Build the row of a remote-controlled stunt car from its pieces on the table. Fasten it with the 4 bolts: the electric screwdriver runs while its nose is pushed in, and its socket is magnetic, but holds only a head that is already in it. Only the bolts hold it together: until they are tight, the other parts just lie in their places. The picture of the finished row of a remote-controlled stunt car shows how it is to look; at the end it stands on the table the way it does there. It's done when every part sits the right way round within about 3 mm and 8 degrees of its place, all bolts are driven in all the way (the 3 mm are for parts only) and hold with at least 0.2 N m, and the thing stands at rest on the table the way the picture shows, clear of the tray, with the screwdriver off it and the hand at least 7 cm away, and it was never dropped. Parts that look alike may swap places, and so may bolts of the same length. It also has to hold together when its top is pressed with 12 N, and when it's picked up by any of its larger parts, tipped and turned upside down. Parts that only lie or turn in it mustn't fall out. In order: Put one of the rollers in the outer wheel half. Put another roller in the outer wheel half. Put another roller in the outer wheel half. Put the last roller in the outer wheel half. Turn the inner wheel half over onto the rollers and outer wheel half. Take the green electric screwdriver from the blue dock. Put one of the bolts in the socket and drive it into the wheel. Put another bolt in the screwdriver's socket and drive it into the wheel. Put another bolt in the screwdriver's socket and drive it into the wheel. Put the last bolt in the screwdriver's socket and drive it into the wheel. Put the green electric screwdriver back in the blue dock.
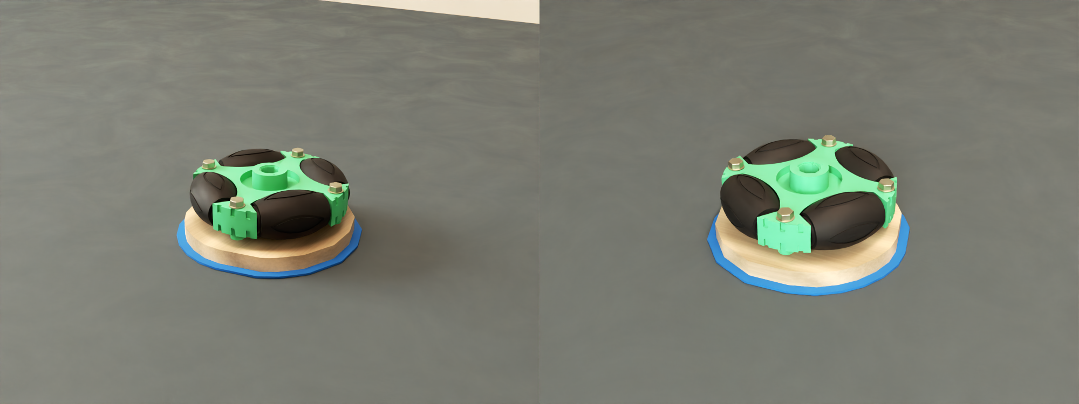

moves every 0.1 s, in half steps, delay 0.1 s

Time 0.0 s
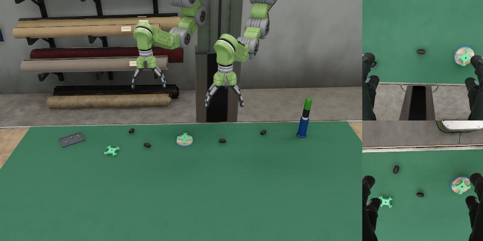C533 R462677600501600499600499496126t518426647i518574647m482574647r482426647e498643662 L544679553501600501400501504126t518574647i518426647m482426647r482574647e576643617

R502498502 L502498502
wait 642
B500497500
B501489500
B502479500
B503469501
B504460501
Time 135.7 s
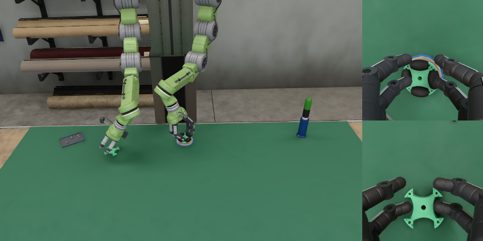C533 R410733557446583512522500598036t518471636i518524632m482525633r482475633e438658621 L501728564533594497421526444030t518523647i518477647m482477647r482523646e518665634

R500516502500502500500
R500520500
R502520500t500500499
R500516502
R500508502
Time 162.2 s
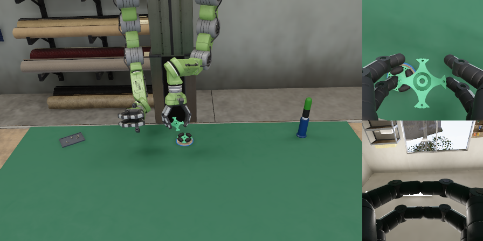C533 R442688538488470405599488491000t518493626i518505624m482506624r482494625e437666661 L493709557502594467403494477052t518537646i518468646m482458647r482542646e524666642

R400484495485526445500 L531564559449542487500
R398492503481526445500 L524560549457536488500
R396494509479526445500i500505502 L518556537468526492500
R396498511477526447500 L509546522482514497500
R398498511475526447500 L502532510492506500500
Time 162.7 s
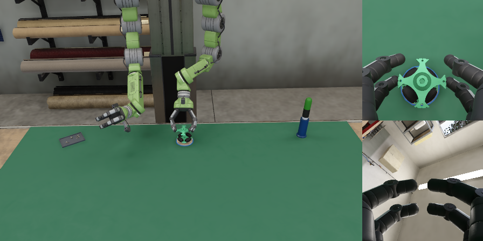C533 R414685538453471417577441478012t518486630i518514631m482513630r482486631e437666657 L500724568496576435400502509052t518537646i518468646m482458647r482542646e541671674

R397502517473528447500 L500518504
R397506527471530447500
R402510537467530450500
R408514543465530450500 L502500502
R412520544463532450500
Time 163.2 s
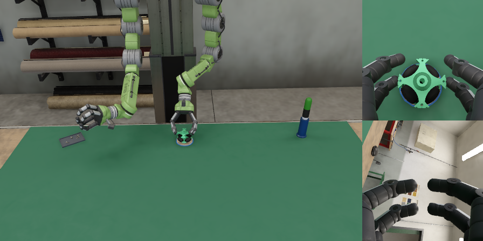C533 R385686545423480439536408485012t518486630i518514631m482514630r482486631e435665652 L499727568495575434401502510052t518537646i518468646m482458647r482542646e542671677

R412524546462534452500
R416528550460536452500
R421528554456538452500
R427532558454540454500
R433534559454542456500
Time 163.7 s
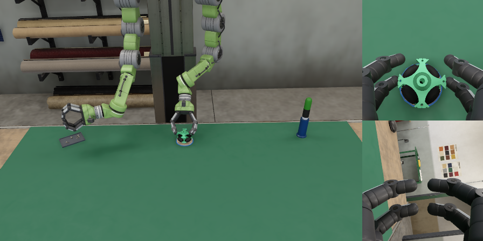C533 R361694560405501470494402518012t518486630i518514631m482514630r482486631e433664647 L500727568495575434401502510052t518537646i518468646m482458647r482542646e542671677

R443538559454542458500
R451540557454544460500 L500498502
R461542554454546464500
R469542552454546466500
R474540549454546466500
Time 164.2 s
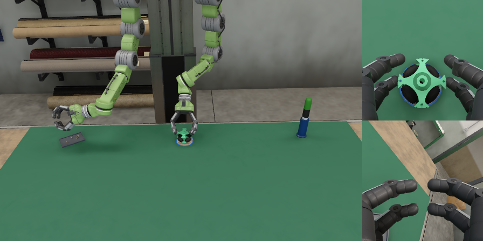C533 R347707577404529503479425563012t518486630i518514631m482514630r482486631e429663643 L500727568495575434401502510052t518537646i518468646m482458647r482542646e542671677

R480538547454548468500
R486538545454550470500
R492538540456550470500
R498536534458552470500
R503534528459554472500
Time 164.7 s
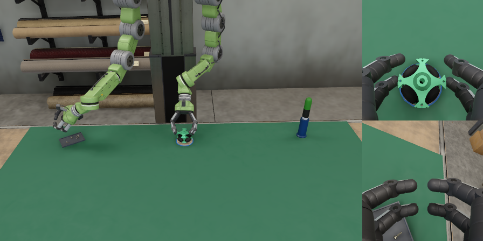C533 R345720589423560523499462593012t518486630i518514631m482514630r482486631e424661640 L499727568495575434401502510052t518537646i518468646m482458647r482542646e542671677

R509528522461554474500
R513522517461554474500
R515518511463556472500
R518516505463556472500
R520514499465558472500
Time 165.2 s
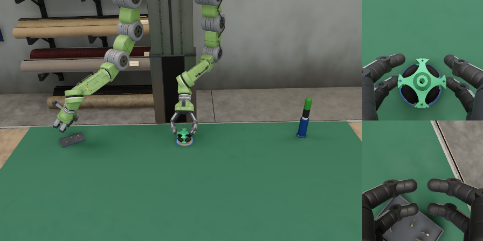C533 R349728593456585528542492590012t518486630i518514631m482514630r482486631e418659637 L499727568495575434401502510052t518537646i518468646m482458647r482542646e542671677

R522514495467558472500
R520516493471550475500
R516518495477540479500
R510516498485526487500
R506514500492512494500
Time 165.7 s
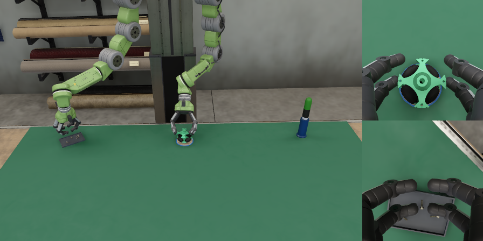C533 R356733590486598517577500564012t518486630i518514631m482514630r482486631e411658636 L499727568495575434401502510052t518537646i518468646m482458647r482542646e542671677

hold
R502500502
hold
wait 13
L502500502
L502506502
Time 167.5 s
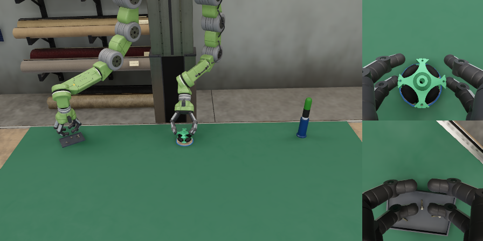C533 R356735590488598515579500562012t518486630i518514631m482514630r482486631e411659636 L499727568495575434401502510052t518537646i518468646m482458647r482542646e542671677

L502512502500500498500
L502518502
L502520504
L502518504
L502512502
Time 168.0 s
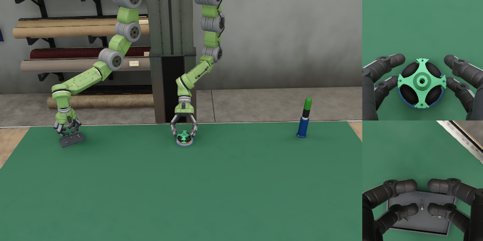C533 R356735590488598515579500562012t518486630i518514631m482514630r482486631e411659636 L500731568495575434401503510052t518537646i518468646m482458647r482542646e542671676

L502508502
L502508502t500501500m500511499
Lt500504500i500495500m500502500r500498500
Lt500508501i500488501m500494501r500506501
Lt500510500i500485500m500491500r500510500
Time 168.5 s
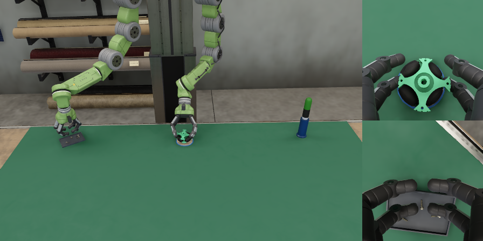C533 R356735590488598515579500562012t518486630i518514631m482514630r482486631e411658636 L500732568495575434401503510054t518538646i518468646m482462646r482537646e542672676

Lt500507500i500489500m500489500r500510500
Li500494500m500488500
Lm500492500r500503500
Lm500499500
Lm500502500
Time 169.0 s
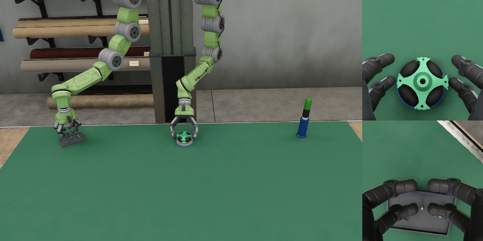C533 R356735590488598515579500562012t518486630i518514631m482514630r482486631e411659636 L500733568495575434401503510078t518547647i518453647m482450646r482548646e542672676

hold
hold
hold
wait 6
L502498502
L502494502
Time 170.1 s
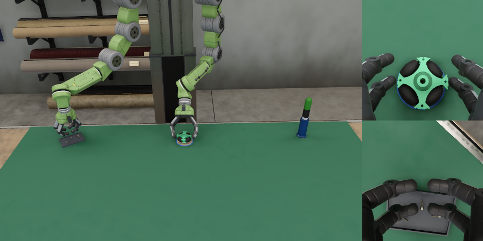C533 R356735590488598515579500562012t518486630i518514631m482514630r482486631e411659636 L500733568495575434401503510078t518547647i518453647m482452646r482548646e542672676

L502488502
L500480502
L500476500502500500500t500497500i500503500m500504500r500496500
L502480500506500500500t500494500i500511500m500511500r500489500
L502484500512500499500t500483498i500525497m500526497r500474497
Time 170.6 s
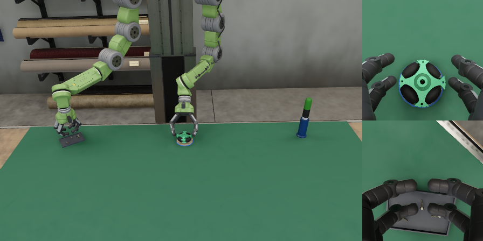C533 R356735590488598515579500562012t518486630i518514631m482514630r482486631e411659636 L500729568495576435401503510076t518546647i518454647m482454646r482546646e542671676

L502492498518500499500t500470494i500542489m500542489r500458489
L500496496522500497500t500467491i500542485m500542485r500458485
L500498498524500497500t500468488i500538482m500538482r500462482
L502496496524500499500t500480494i500520492m500520493r500480493
L502498496526500499500t500512508i500479512m500483510r500517510
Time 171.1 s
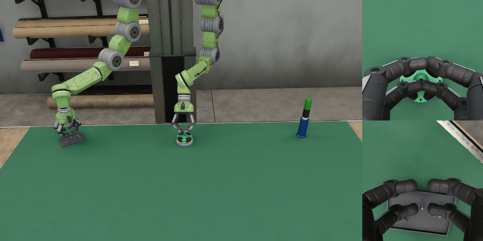C533 R356735590488598515579500562012t518486630i518514631m482514630r482486631e411659636 L500728568497586449401503511000t518510639i518500635m482495637r482505637e538672670

L502498496526500499500t500510507i500485511m500488509r500512509
L500498498526498499500t500504505i500487509m500492507r500508507
L500496498524498497500t500492499i500507500m500508499r500492499
L502500498520500497500t500479491i500527487m500527487r500472487
L502502498514500499500t500477488i500533482m500533482r500467482
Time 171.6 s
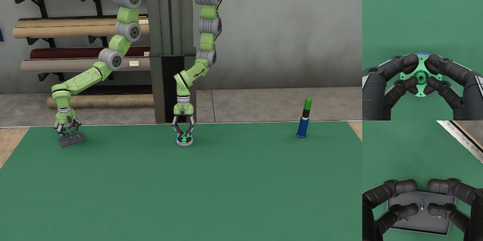C533 R356735590488598515579500562012t518486630i518514631m482514630r482486631e411659636 L500728567499595470401502511006t518512646i518489645m482489645r482511645e533671659

L502504500508500500500t500475485i500534476m500535476r500465476
L502504500t500476485i500533476m500534476r500466476
Li500532477
L500502498t500477486i500531478m500532477r500467477
L502502498t500478487i500530480m500531479r500468479
